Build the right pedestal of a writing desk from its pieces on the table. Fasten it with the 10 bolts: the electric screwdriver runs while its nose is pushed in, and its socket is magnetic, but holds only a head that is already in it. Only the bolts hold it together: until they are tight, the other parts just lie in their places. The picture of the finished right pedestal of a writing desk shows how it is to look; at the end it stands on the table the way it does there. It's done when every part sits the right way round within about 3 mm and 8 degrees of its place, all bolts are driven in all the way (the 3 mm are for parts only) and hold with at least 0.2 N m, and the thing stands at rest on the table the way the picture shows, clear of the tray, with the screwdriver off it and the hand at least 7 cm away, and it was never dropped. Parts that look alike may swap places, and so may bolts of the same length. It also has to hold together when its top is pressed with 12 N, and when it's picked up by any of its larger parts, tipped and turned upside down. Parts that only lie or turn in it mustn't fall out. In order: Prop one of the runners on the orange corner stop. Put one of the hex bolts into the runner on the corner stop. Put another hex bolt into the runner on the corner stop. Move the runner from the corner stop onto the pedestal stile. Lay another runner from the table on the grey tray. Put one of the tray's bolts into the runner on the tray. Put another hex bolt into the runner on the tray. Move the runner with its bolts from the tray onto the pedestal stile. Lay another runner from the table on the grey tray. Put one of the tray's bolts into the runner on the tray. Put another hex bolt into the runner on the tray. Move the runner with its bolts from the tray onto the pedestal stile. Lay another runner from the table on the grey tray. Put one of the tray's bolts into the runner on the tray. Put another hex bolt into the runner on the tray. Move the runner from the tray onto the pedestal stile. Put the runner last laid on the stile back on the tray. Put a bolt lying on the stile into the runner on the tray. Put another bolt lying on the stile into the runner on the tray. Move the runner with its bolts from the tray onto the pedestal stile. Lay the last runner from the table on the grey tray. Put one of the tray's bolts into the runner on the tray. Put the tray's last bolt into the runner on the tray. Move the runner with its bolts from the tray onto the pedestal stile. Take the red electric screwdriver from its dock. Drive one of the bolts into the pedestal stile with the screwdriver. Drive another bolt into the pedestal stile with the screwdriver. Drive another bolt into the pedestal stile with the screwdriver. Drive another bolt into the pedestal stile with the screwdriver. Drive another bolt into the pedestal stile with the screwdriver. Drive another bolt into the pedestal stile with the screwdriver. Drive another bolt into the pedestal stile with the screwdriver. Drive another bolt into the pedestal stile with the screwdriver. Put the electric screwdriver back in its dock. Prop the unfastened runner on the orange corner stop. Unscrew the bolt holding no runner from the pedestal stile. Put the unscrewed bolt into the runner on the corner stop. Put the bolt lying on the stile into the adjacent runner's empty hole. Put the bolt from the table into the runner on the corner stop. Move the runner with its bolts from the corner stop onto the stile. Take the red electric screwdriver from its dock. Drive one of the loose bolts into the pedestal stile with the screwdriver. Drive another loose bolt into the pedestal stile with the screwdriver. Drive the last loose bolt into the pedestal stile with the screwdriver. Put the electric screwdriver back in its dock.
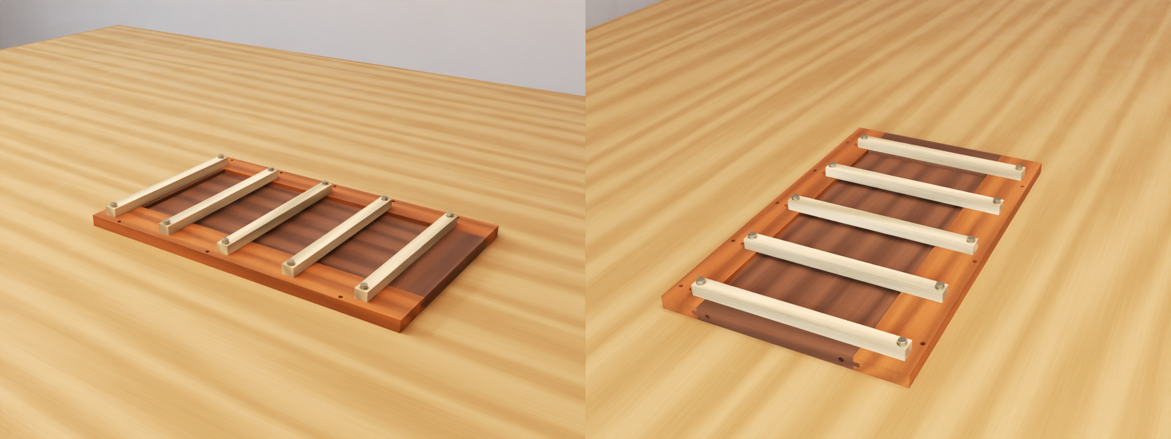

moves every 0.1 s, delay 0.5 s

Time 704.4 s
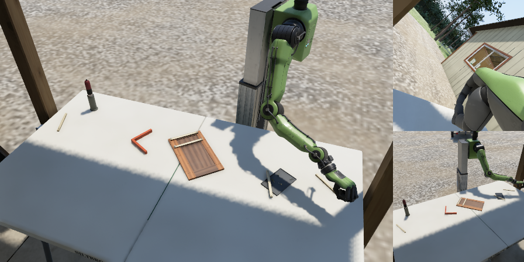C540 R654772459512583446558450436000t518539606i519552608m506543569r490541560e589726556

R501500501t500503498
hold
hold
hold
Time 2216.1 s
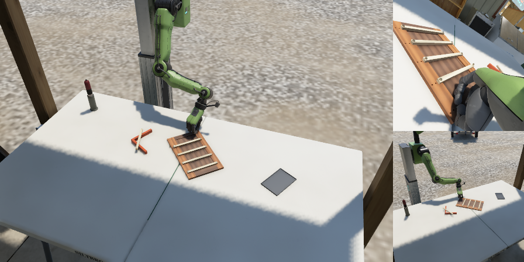C540 R500793596498600498434497425000t513540605i523550606m507545576r490541568e456728655

Rt507499500i494501500
Rt504501500i497498500
Rt501503500i500495500
Rt500505499i501493499
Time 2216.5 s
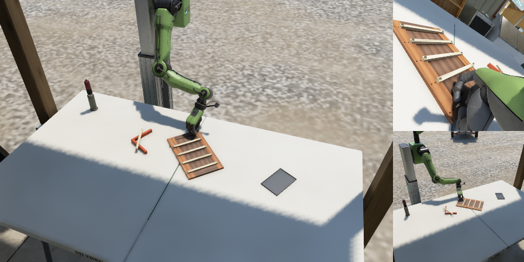C540 R499793596498600498434497425000t510536605i526557607m507545576r490541568e455728655

Rt499504499
hold
Rt499503499
Rt498503499i501497498
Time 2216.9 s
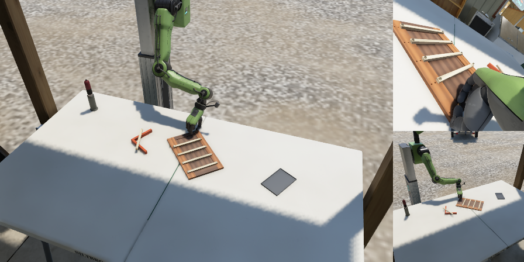C540 R499793596498600498434497425002t519535605i519557608m507545576r490541568e455728655

Rt498503499i502496498
Rt497503499i502496499
Rt498504499i502496499
Rt498504499
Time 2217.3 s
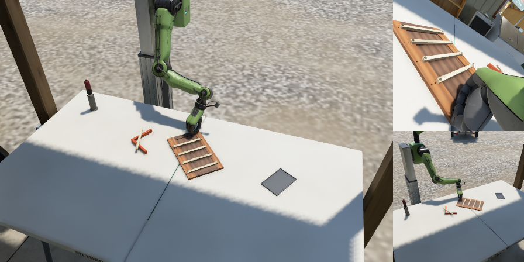C540 R500793596498600498434497425000t518537605i519554608m507545576r490541568e455728655

Ri501496499
Rt497499501i502500501
Rt496496501i504503501
Ri503505501
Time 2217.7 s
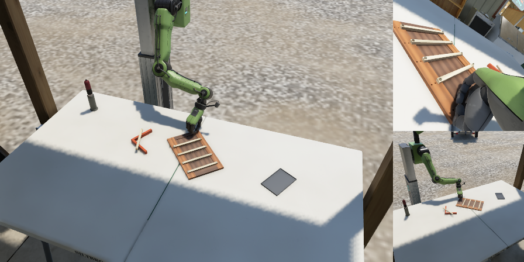C540 R500793596498600498434497425000t515538605i522553607m507545576r490541568e456728655

Rt500497500i501505500
Rt504498500i496504500
Rt508497500i493503500
Rt508498500i493502500
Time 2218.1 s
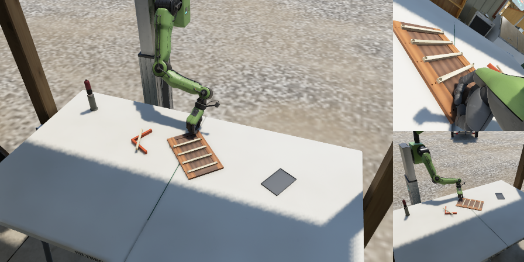C540 R500793596498600498434497425000t512539605i524551607m507545576r490541568e455728655

Rt505500499i496499499
Rt502502499i499496499
Rt500505499i500494499
Ri501494499
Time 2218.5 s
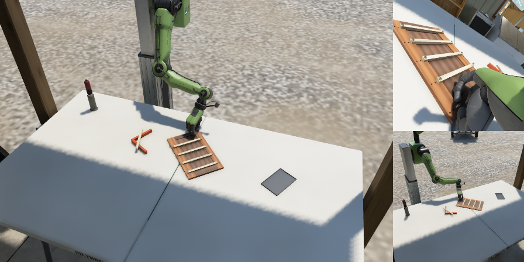C540 R500793596498600498434497425001t512535605i524558608m507545576r490541568e455728655

hold
Rt499503500
Rt498503500i501497499
Rt498503499i502496499
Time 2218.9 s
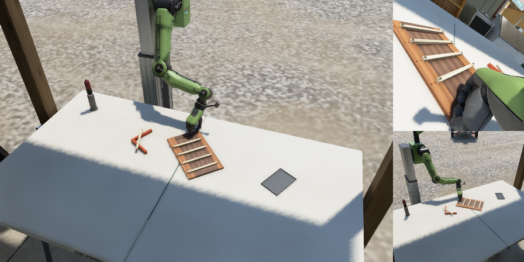C540 R500793596498600498434497425000t519535605i519556607m507545576r490541568e455728655

Rt497503499
Rt497504499i502496499
hold
Rt499504499i501496499
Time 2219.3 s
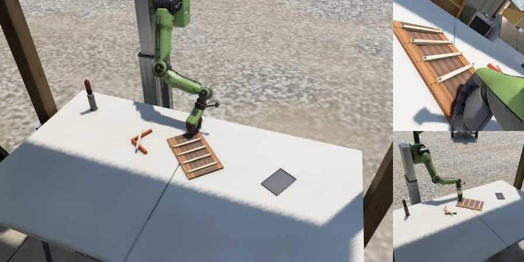C540 R500793596498600498434497425000t518537605i519554607m507545576r490541568e455728655

Rt498500500i502499500
Rt496498500i503502500
Rt495497500i504504500
Rt498497500i502504500
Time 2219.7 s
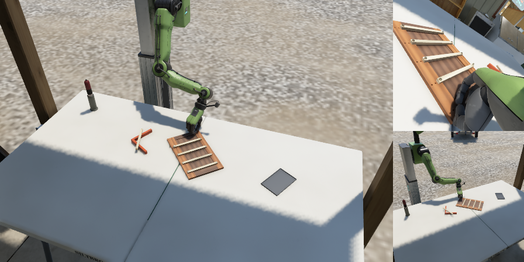C540 R500793596498600498434497425000t514538605i522553608m507545576r490541568e456728655

Rt503497500i499504500
Rt507497500i494504500
Rt508498500i492503500
Rt506499500i494501500
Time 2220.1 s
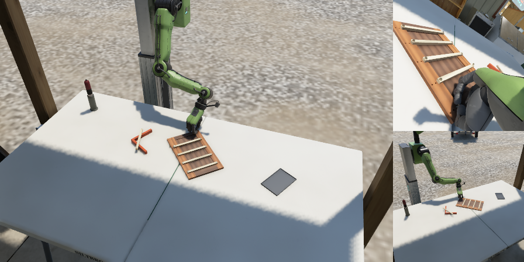C540 R500793596498600498434497425000t511538605i525553607m507545576r490541568e455728655

Rt503501500i497497500
Rt501504499i500494499
Rt500505499i501493499
hold
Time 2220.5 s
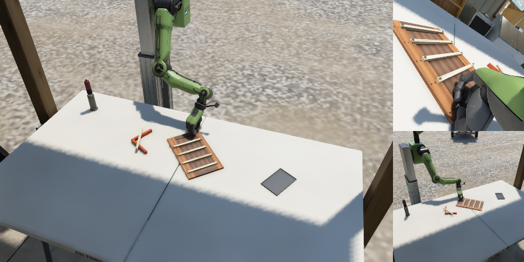C540 R499793596498600498434497425002t514534605i523558607m507545576r490541568e455728655

Rt499503500
Rt498503499
Ri502496498
Rt498503499
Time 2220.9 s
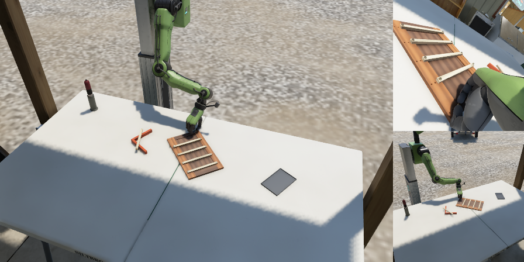C540 R499793596498600498434497425000t518536605i519555607m507545576r490541568e455728655

Rt498503499i503496498
Rt498504499i502496499
Rt498504499
hold
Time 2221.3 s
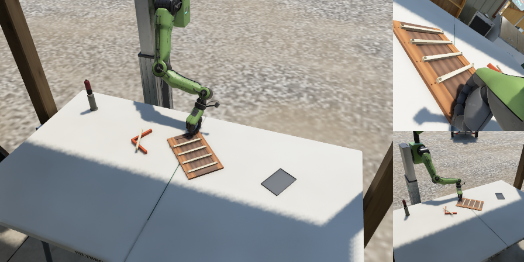C540 R500793596498600498434497425000t517538605i519554608m507545576r490541568e455728655

Rt497499501i502501501
Rt495496501i504504501
Rt496496501
Rt501497500i501504500
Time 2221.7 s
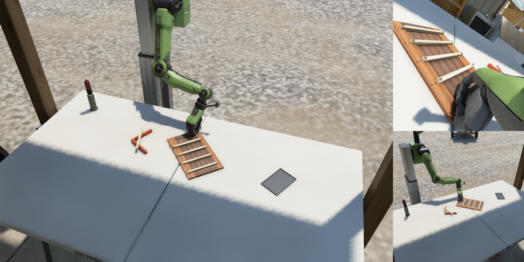C540 R500793596498600498434497425000t514539605i523552607m507545576r490541568e456728655

Rt506497500i496504500
Rt509497500i493504500
Ri493502500
Rt504500499i496499499
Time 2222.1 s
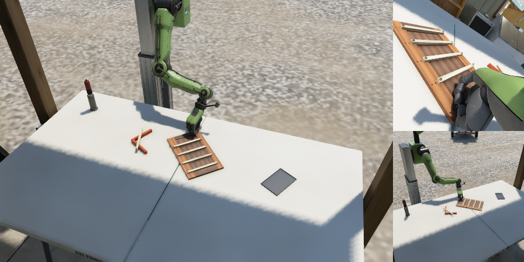C540 R500793596498600498434497425000t510538606i526554608m507545576r490541568e455728655

Rt501503499i499495499
Rt501505499i501493499
Rt500505499i501494499
Rt499503499
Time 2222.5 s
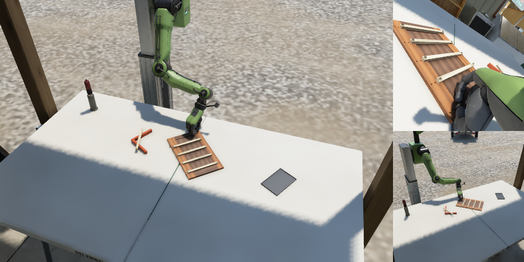C540 R500793596498600498434497425003t516534606i521559608m507545576r490541568e455728655

Rt498503499
Ri501497499
Rt498503499i502496499
Rt498503499
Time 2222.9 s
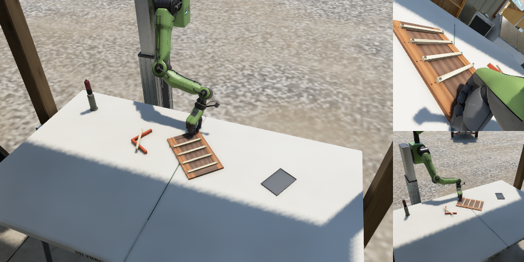C540 R499793596498600498434497425000t519536605i519555607m507545576r490541568e455728655

Rt497504499i502496499
Ri502496499
Ri501496499
Rt498500501i502500500
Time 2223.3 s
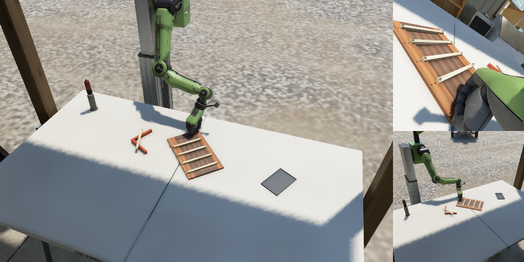C540 R500793596498600498434497425000t517537605i520554607m507545576r490541568e455728655

Rt496497501i503503500
Rt496496501i504504501
Rt499496500i502504500
R500499500t503497500i497504500
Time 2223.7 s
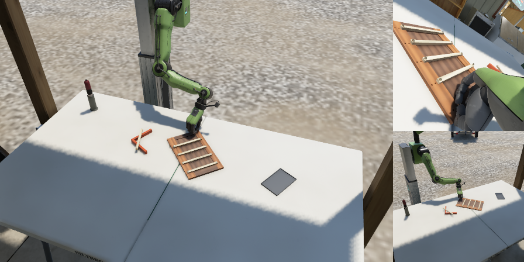C540 R500793596498600498434497425000t513539604i523552607m507545576r490541568e456728655

Rt507497500i493504500
Rt508498500i492503500
Rt506500500i495500500
Rt503502500i498496500
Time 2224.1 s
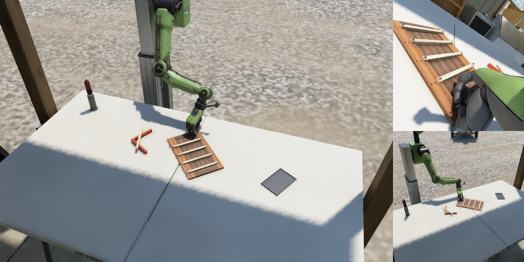C540 R500793596498600498434497425000t509537605i527554607m507545576r490541568e455728655

Rt501504499i501494499
Rt500505499i501494499
Rt499504499
hold
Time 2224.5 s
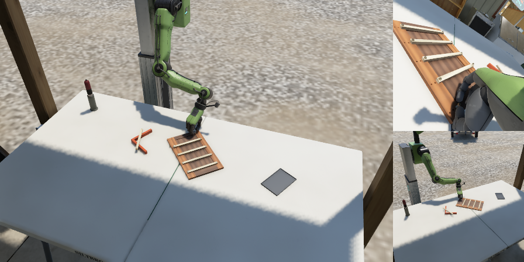C540 R500793596498600498434497425003t517534605i519559607m507545576r490541568e455728655

Rt498503499i501496499
Rt498503499
Rt497503499i502496498
Ri503496498
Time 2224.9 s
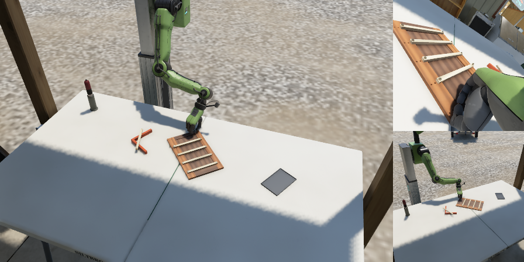C540 R499793596498600498434497425000t518537605i519554607m507545576r490541568e455728655

Rt498504499
Ri501496499
Rt499503500
Rt497498501i503502501
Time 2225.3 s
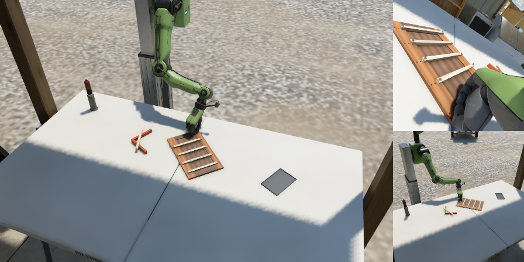C540 R500793596498600498434497425000t516538605i520554608m507545576r490541568e455728655

Rt495496501i504505501
hold
Rt501497500i499505500
Rt506497500i495504500
